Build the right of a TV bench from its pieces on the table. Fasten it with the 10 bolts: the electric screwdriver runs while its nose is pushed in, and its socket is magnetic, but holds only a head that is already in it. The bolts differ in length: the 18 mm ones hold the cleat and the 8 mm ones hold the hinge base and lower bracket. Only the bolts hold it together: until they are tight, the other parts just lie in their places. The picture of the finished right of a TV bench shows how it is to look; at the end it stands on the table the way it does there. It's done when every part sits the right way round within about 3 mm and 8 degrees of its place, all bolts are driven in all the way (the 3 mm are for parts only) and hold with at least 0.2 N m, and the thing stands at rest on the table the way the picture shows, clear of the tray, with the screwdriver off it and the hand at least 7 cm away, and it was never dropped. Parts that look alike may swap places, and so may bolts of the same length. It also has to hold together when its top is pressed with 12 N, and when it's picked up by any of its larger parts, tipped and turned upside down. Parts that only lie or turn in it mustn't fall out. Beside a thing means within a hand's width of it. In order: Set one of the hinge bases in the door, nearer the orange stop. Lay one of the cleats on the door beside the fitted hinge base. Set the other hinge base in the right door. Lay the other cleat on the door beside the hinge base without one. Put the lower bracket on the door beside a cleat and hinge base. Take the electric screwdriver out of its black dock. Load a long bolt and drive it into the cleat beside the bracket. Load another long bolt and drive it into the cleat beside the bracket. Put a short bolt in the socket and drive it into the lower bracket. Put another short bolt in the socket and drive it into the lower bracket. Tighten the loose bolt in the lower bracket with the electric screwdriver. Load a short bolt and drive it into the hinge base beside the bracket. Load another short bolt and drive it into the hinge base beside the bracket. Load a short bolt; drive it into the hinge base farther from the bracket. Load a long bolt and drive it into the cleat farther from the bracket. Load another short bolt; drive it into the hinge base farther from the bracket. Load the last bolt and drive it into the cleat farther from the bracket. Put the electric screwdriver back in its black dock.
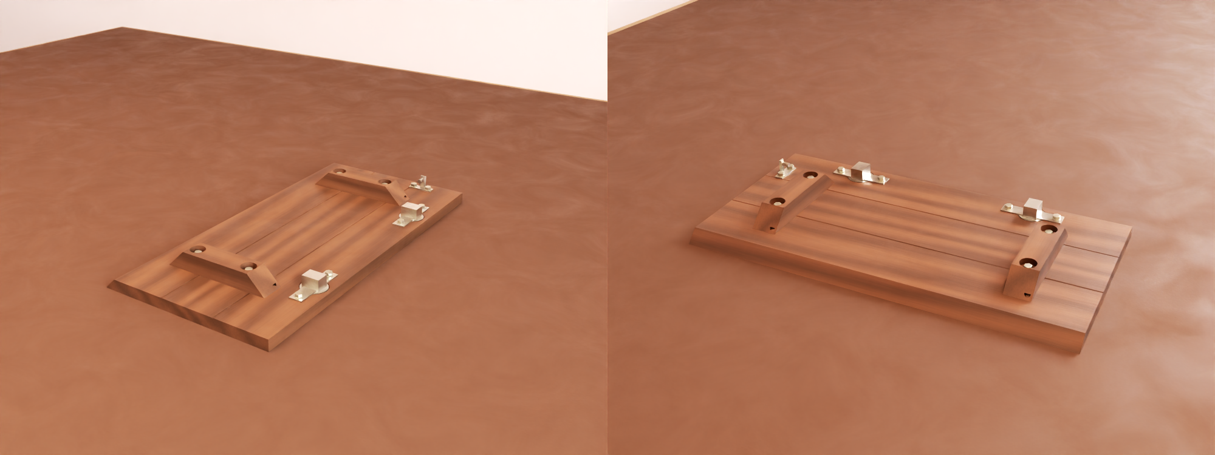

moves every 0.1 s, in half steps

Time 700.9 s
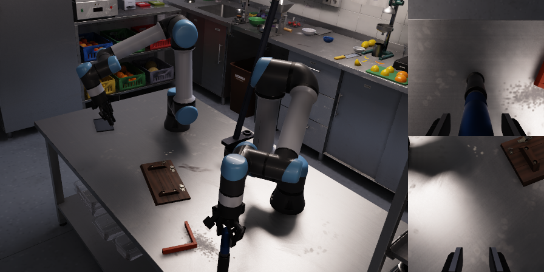C530 R405744696540592499497500400030 L537740497500600501438499578057

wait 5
L500498500
L500492500
L500480500
L500464500
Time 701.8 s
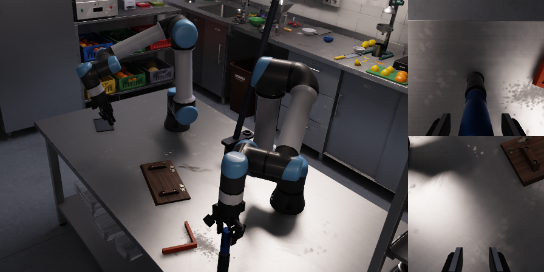C530 R405744696540592499497500400030 L537738497500600501438499578057

L500448500
L500434500
L500430500
L500436500
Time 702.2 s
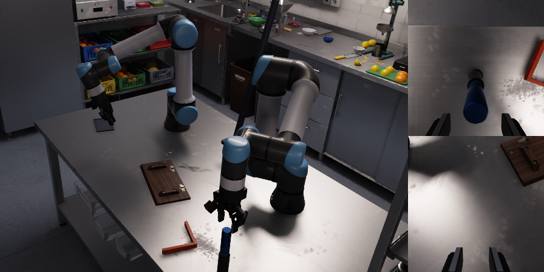C530 R405744696540592499497500400030 L537725497500600500438499578057

L500448500
L500466500
L500482500
L500494500
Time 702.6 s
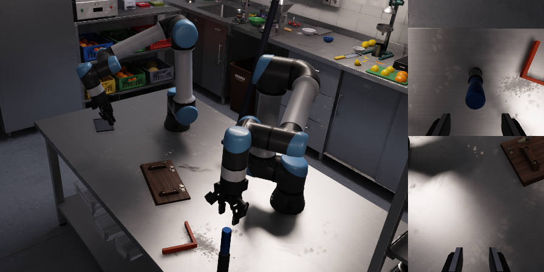C530 R405744696540592499497500400030 L537717497500600501438499578057

hold
hold
hold
hold
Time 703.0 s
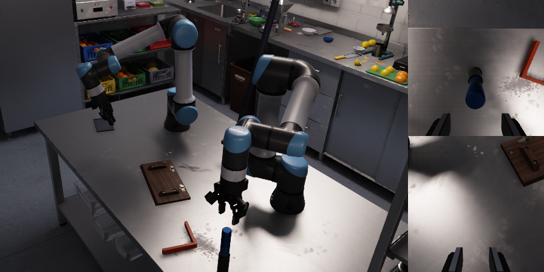C530 R405744696540592499497500400030 L537717497500600501438499578057

hold
hold
hold
hold
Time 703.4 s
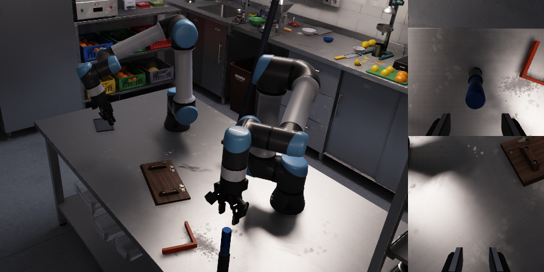C530 R405744696540592499497500400030 L537717497500600501438499578057

done
